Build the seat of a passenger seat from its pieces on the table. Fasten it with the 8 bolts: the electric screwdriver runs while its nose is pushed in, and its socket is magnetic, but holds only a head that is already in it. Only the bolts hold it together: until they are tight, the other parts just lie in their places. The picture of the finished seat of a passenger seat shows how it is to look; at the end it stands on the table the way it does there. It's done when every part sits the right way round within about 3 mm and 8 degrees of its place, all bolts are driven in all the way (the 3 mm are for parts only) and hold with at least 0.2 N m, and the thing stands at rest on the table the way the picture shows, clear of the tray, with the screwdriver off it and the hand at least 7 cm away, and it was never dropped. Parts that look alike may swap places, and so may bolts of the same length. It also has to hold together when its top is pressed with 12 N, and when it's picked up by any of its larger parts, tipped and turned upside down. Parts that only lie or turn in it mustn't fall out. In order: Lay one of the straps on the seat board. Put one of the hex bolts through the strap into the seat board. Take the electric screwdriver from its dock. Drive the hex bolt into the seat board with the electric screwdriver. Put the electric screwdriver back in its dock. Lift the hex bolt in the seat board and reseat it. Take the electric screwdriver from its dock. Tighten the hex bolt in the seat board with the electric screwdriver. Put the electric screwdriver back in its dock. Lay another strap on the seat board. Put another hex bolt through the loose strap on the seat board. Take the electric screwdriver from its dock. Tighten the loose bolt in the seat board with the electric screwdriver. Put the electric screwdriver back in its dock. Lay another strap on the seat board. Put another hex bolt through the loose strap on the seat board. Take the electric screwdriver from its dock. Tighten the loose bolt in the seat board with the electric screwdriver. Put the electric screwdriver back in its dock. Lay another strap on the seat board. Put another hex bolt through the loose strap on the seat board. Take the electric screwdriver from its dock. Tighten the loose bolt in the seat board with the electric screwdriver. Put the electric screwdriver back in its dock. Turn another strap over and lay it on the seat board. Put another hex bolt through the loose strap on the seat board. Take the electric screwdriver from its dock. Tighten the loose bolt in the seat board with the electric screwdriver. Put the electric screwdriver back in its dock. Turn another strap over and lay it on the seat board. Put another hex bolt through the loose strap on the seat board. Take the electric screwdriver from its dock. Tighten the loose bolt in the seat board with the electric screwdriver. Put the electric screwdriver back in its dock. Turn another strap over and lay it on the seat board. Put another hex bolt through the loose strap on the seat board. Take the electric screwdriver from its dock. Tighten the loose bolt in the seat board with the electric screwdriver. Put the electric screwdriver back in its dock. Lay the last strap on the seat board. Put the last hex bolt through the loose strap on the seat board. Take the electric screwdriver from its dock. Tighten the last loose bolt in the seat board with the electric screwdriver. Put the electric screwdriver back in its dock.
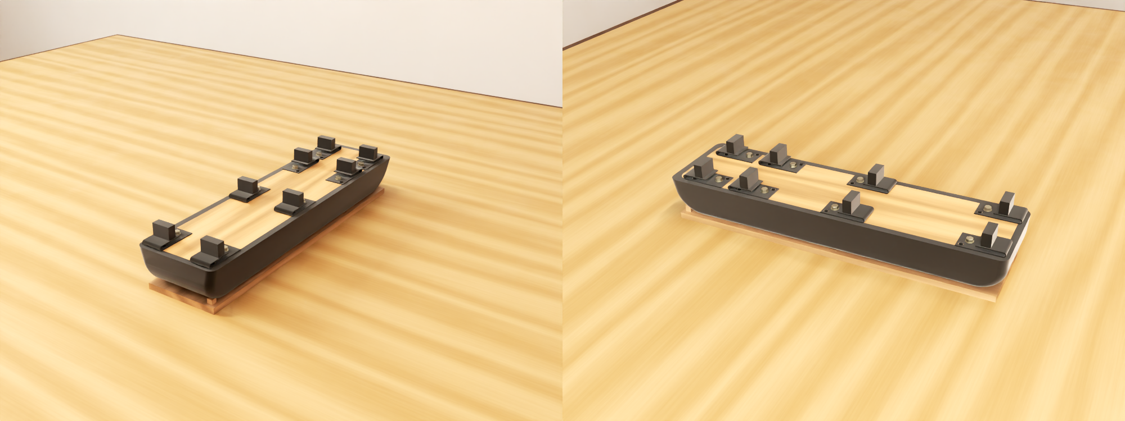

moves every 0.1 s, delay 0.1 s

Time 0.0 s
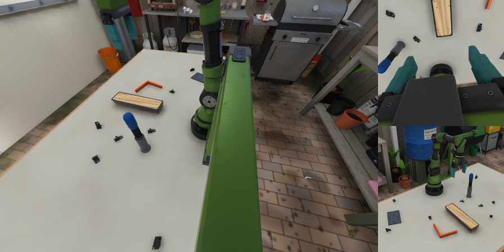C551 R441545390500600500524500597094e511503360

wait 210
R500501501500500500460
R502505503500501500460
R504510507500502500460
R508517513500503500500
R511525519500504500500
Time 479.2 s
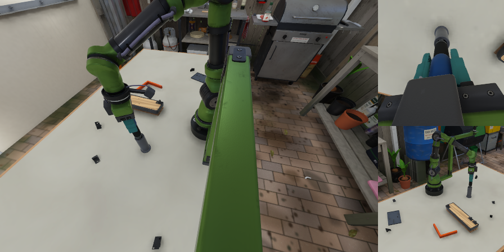C551 R448591323494600498461499592034e517502352

R500504501
R500501500
hold
hold
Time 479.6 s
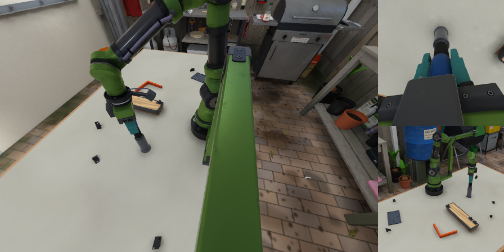C551 R448593323494600499461499592034e516502352

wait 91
R500500499499500500530
hold
hold
hold
hold
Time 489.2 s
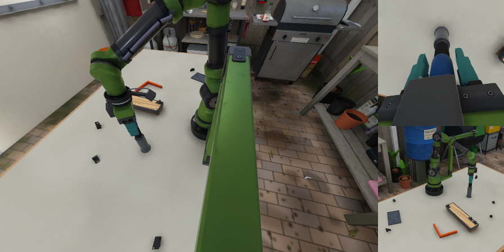C551 R448593323494600498461500592057e516502352

hold
hold
R502499502
R506496503
R509492504
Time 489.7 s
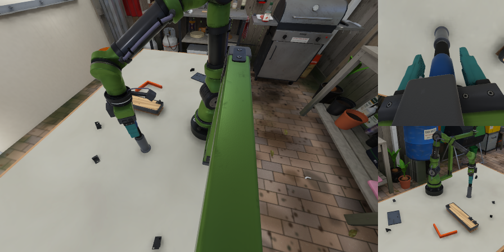C551 R449593323494600498461500592064e517502352

R512489506
R507491504501499500500
R497495500501498499500
R485500495501496499500
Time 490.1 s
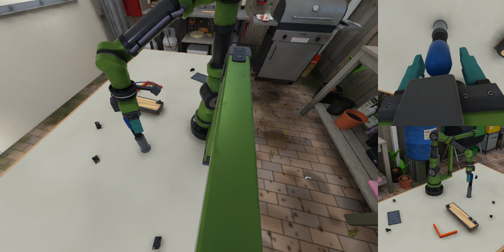C551 R452589325494600498461499592064e523501353

R475505492501495499500
R466510489500494499500
R458514486500494499500
R455517485500494500500
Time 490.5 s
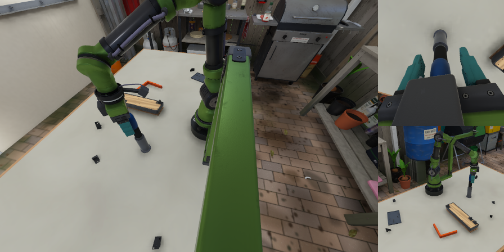C551 R442590322496600499454499589064e511503351

R455518484501493500500
R456519483501493500500
R456520482500493500470
R456521482500493500500
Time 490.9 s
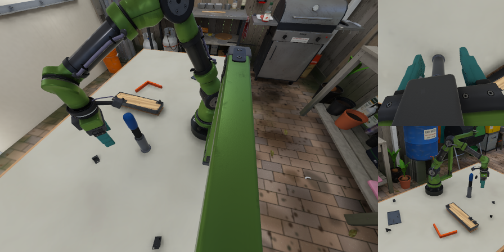C551 R423598316498600500446499584064e489510345

R455522483500493500500
R455522485500494500500
R458520486500494500500
R466518489500495500500
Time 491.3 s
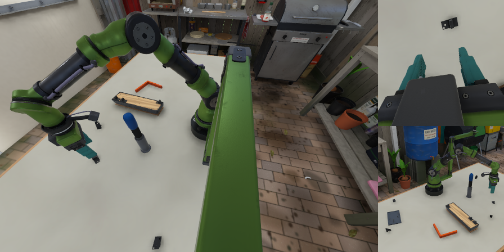C551 R404608308499600500438500578055e471524339

R474517492500496500500
R483514495
R492511498
R497506500
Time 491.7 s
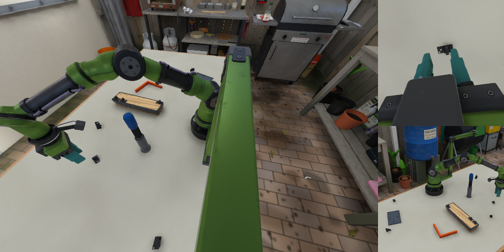C551 R392615305500600500433500575034e461538335

hold
hold
R500499500500499500500
hold
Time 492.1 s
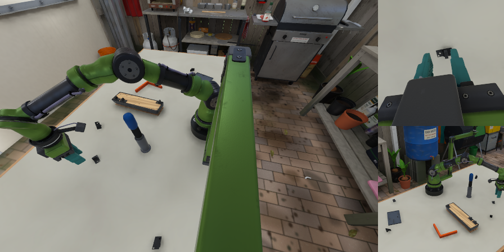C551 R391617305500600500433500574034e460539335

R500500500500500500500
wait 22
R500501500500500500481
R501504502
R503508504
